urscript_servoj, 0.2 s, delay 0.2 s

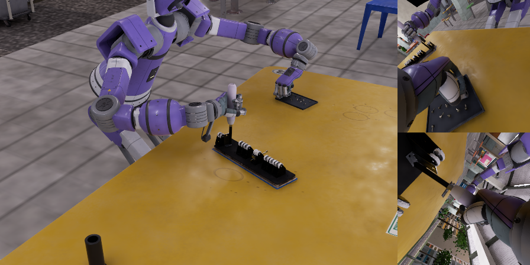R joints 74 61 -41 99 -33 51 12, 561 -145 159, 76 64 -9, -65 76 -5, 0, tips 35 64 102, 20 38 67, 6 37 67, -10 35 60. L joints 92 56 -59 78 111 -91 -93, 494 279 -1, -1 -3 -100, 34 94 -3, 0, tips 18 -41 105, 19 -54 107, 7 -45 63, -10 -43 56. Torso joints 291. Base. Camera 1275 -1522 905, -49 73 -48, 84 54 -3
servoj([1.2979, 1.0618, -0.7239, 1.7265, -0.5696, 0.8940, 0.2076]) # right
rq_move(255) # right
set_thumb([0.035, 0.064, 0.102]) # right
set_index([0.020, 0.038, 0.067]) # right
set_middle([0.006, 0.037, 0.067]) # right
set_ring([-0.010, 0.035, 0.060]) # right
servoj([1.6125, 0.9738, -1.0338, 1.3550, 1.9370, -1.5849, -1.6194]) # left
rq_move(255) # left
set_thumb([0.018, -0.041, 0.105]) # left
set_index([0.019, -0.054, 0.107]) # left
set_middle([0.007, -0.045, 0.063]) # left
set_ring([-0.010, -0.043, 0.056]) # left
set_torso([0.291])
set_base([0.000, 0.000, 0.0000])

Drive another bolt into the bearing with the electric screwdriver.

servoj([1.2917, 1.0519, -0.7183, 1.7142, -0.5626, 0.8975, 0.1958]) # right
set_thumb([0.034, 0.065, 0.101]) # right
set_index([0.022, 0.047, 0.057]) # right
set_middle([0.006, 0.047, 0.059]) # right
set_ring([-0.010, 0.044, 0.053]) # right
servoj([1.6105, 0.9722, -1.0366, 1.3522, 1.9313, -1.5828, -1.6222]) # left
set_thumb([0.017, -0.043, 0.105]) # left
set_index([0.020, -0.049, 0.104]) # left
set_base([0.000, 0.000, -0.0001])
